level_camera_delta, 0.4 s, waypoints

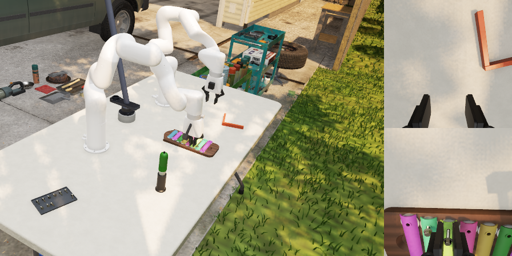R 123 953 1539, 8 100 5, -90 5 43, 11. L 225 860 1884, 0 100 0, 91 0 -42, 45. Camera 1010, 6 49 87, 99 -12 0

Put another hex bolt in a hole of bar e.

R499503498504500498496 L500500500500500500500
